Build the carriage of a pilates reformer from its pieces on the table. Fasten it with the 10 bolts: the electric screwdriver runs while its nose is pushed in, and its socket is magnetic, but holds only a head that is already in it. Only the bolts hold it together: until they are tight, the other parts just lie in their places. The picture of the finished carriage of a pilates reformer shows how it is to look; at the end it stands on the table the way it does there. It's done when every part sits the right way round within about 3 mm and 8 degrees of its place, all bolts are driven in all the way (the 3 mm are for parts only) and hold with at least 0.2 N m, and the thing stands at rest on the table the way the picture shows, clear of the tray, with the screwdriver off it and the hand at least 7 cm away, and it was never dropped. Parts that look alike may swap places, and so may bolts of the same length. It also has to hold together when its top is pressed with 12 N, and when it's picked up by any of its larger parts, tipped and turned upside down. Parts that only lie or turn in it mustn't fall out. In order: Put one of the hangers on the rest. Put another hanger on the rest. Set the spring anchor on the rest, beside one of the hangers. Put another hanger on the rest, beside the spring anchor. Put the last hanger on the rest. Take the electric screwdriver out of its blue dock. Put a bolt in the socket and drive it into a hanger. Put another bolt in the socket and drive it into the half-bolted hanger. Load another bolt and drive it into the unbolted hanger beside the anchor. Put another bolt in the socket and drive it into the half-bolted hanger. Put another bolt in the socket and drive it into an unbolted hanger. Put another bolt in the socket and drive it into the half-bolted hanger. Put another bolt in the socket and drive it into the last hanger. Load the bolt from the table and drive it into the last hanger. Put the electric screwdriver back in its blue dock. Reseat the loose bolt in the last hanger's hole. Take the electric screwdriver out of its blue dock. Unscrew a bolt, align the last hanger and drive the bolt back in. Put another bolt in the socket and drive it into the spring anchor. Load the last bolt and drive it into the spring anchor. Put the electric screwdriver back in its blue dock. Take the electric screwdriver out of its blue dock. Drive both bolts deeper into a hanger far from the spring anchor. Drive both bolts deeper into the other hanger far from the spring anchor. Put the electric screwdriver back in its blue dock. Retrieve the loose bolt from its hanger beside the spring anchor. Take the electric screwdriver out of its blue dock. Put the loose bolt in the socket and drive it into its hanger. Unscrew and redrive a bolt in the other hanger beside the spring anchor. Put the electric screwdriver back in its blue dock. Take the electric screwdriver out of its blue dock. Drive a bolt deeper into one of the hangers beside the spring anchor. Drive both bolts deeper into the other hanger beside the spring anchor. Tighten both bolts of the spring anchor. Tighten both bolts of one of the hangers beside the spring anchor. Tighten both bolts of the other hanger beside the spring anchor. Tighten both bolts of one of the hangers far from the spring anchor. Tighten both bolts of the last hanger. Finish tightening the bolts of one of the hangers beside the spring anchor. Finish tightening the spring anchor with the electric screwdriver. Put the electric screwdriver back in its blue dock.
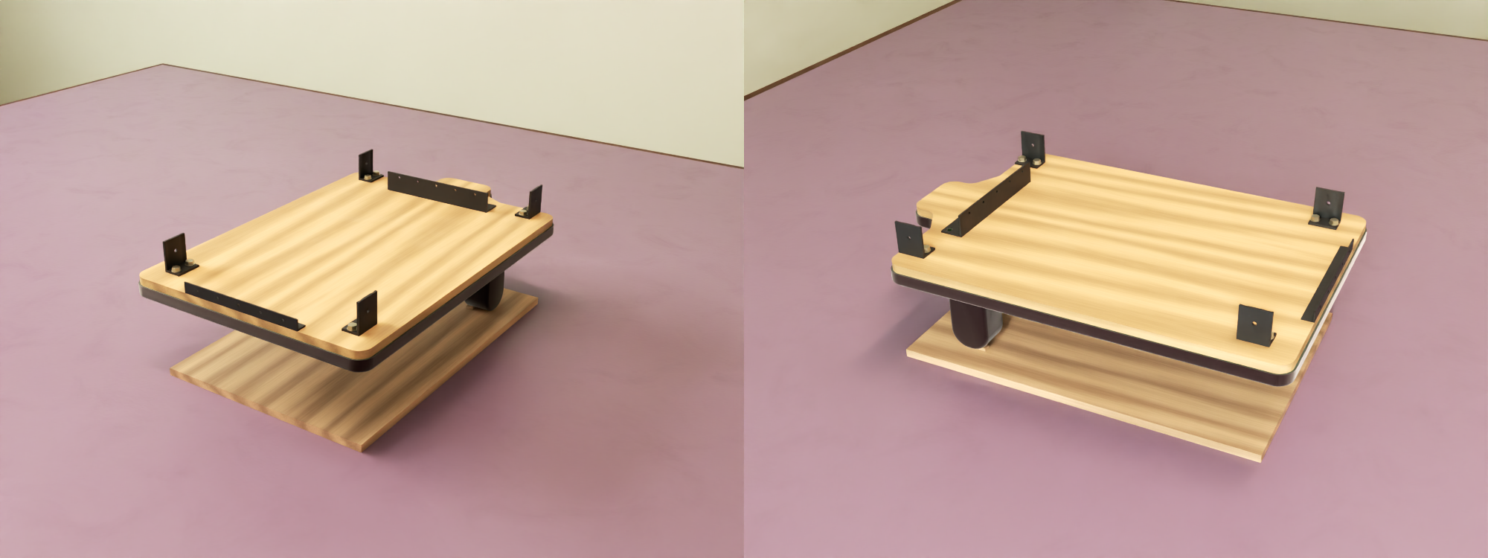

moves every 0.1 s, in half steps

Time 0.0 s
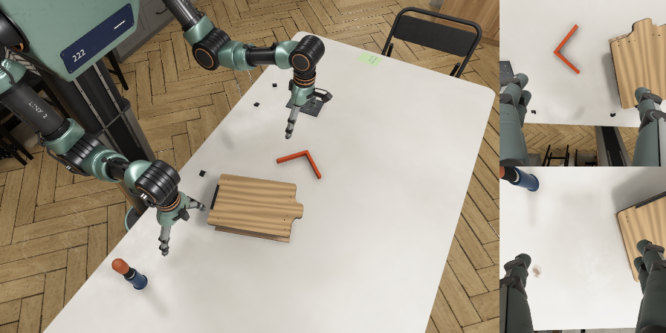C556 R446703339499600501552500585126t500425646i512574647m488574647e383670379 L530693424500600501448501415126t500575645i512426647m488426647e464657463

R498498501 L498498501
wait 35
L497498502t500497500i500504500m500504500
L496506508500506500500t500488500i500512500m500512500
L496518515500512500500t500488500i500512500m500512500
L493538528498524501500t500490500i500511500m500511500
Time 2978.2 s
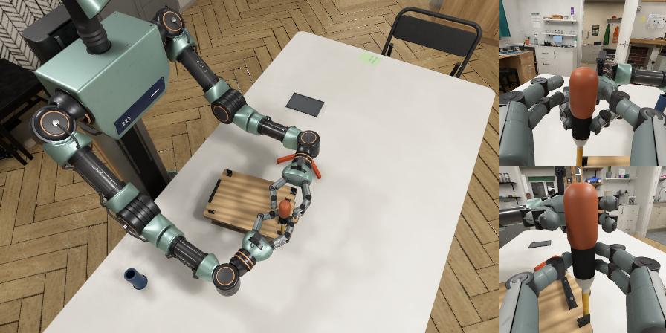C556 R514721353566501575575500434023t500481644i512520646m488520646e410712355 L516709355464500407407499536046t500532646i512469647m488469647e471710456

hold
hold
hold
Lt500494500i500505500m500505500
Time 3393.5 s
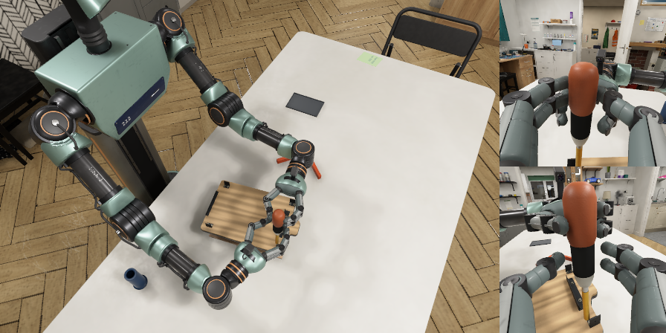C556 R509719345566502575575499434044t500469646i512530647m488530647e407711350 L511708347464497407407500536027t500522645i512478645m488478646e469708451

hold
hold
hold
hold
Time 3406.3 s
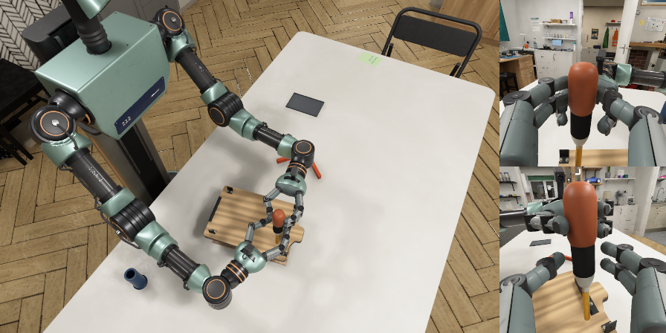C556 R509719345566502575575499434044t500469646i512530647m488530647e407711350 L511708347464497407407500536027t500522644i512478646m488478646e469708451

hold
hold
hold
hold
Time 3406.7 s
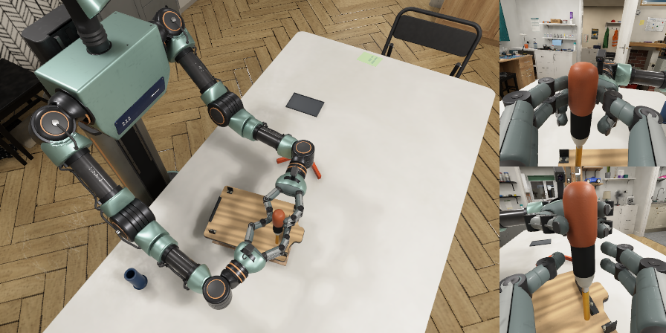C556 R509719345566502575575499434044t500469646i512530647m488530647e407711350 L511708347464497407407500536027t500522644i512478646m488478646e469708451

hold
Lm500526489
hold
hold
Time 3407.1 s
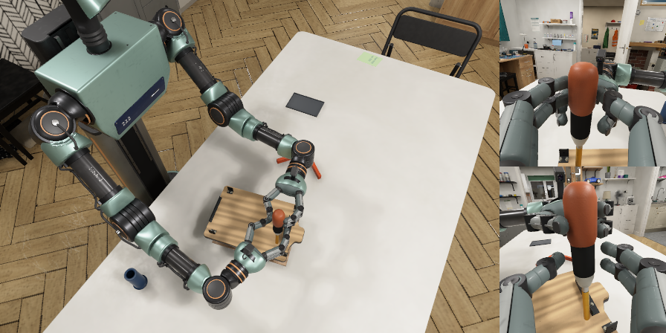C556 R509719345566502575575499434044t500469646i512530647m488530647e407711350 L511708347464497407407500536027t500522644i512478646m488478646e469708451

hold
hold
hold
hold
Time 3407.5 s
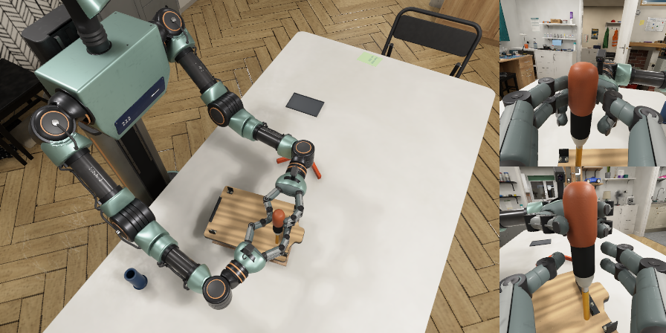C556 R509719345566502575575499434044t500469646i512530647m488530647e407711350 L511708347464497407407500536027t500522644i512478646m488478646e469708451

hold
hold
hold
hold
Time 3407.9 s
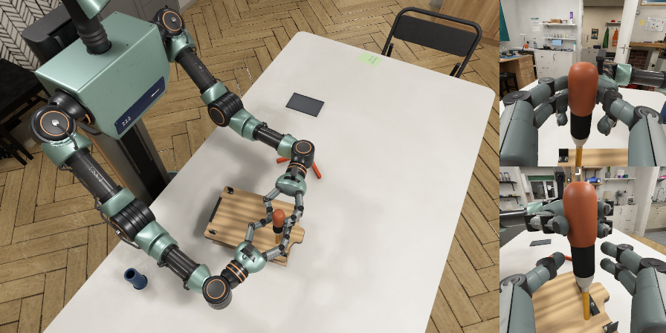C556 R509719345566502575575499434044t500469646i512530647m488530647e407711350 L511708347464497407407500536027t500522644i512478646m488478646e469708451

hold
hold
hold
hold
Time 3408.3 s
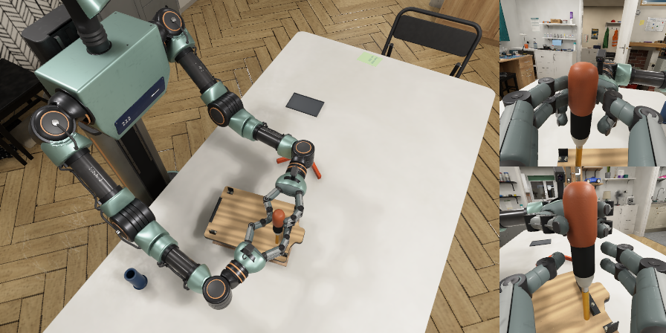C556 R509719345566502575575499434044t500469646i512530647m488530647e407711350 L511708347464497407407500536027t500522644i512478646m488478646e469708451

hold
hold
hold
hold
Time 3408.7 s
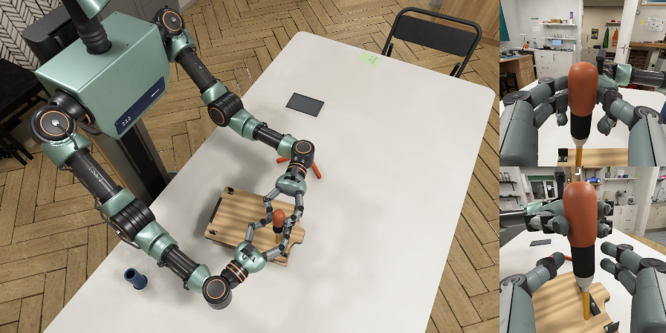C556 R509719345566502575575499434044t500469646i512530647m488530647e407711350 L511708347464497407407500536027t500522644i512478646m488478646e469708451

hold
hold
hold
hold
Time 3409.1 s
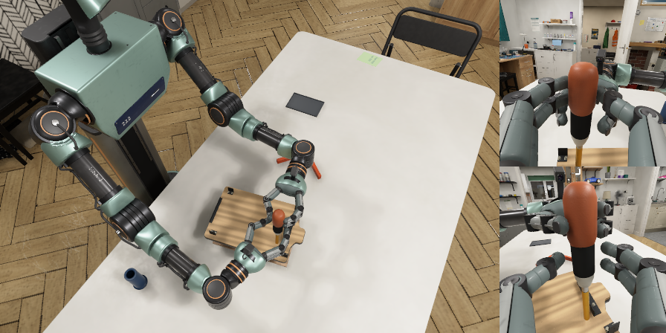C556 R509719345566502575575499434044t500469646i512530647m488530647e407711350 L511708347464497407407500536027t500522644i512478646m488478646e469708451

hold
hold
hold
hold
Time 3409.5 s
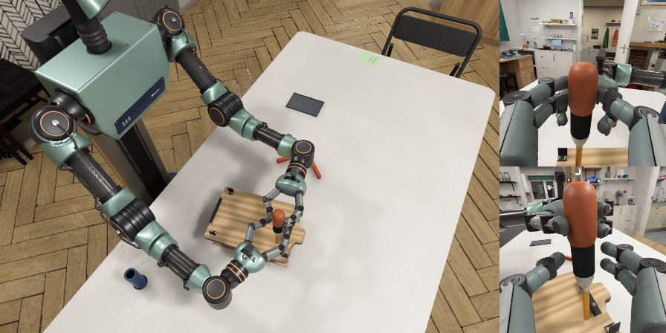C556 R509719345566502575575499434044t500469646i512530647m488530647e407711350 L511708347464497407407500536027t500522644i512478646m488478646e469708451

hold
hold
hold
hold
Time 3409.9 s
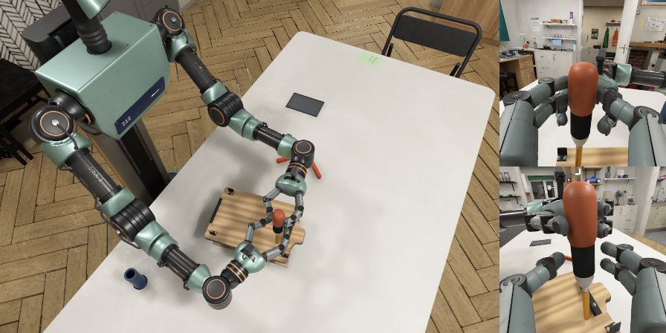C556 R509719345566502575575499434044t500469646i512530647m488530647e407711350 L511708347464497407407500536027t500522644i512478646m488478646e469708451

hold
hold
hold
hold
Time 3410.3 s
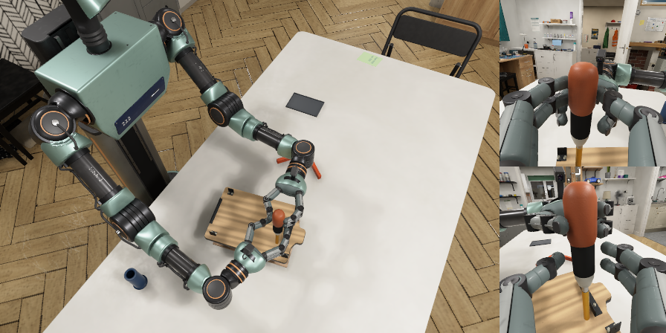C556 R509719345566502575575499434044t500469646i512530647m488530647e407711350 L511708347464497407407500536027t500522644i512478646m488478646e469708451

hold
hold
hold
hold
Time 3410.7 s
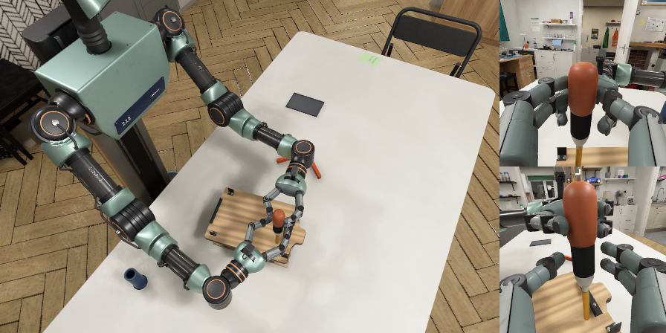C556 R509719345566502575575499434044t500469646i512530647m488530647e407711350 L511708347464497407407500536027t500522644i512478646m488478646e469708451

hold
hold
hold
hold
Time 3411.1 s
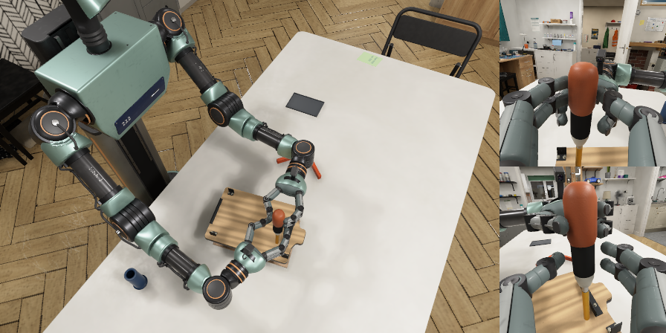C556 R509719345566502575575499434044t500469646i512530647m488530647e407711350 L511708347464497407407500536027t500522644i512478646m488478646e469708451

hold
Li500526490
hold
hold
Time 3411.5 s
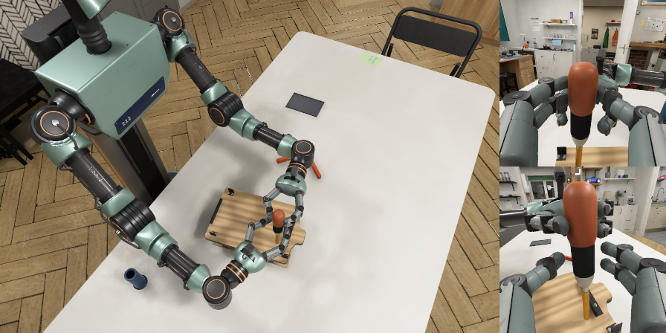C556 R509719345566502575575499434044t500469646i512530647m488530647e407711350 L511708347464497407407500536027t500522644i512478646m488478646e469708451

hold
hold
hold
hold
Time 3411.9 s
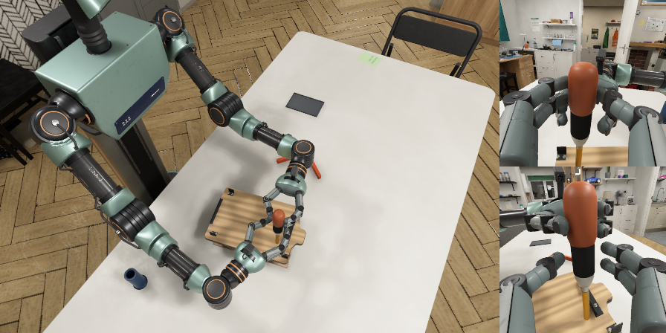C556 R509719345566502575575499434044t500469646i512530647m488530647e407711350 L511708347464497407407500536027t500522644i512478646m488478646e469708451

hold
hold
hold
hold
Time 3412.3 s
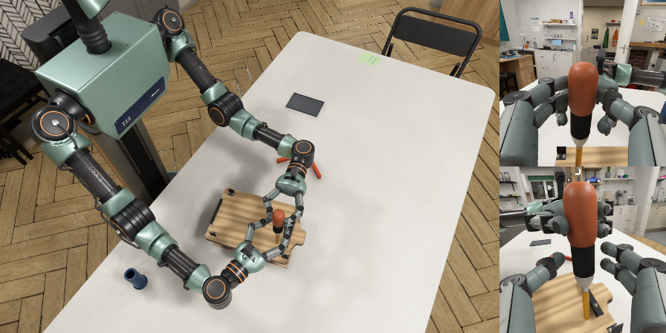C556 R509719345566502575575499434044t500469646i512530647m488530647e407711350 L511708347464497407407500536027t500522644i512478646m488478646e469708451

hold
hold
hold
hold
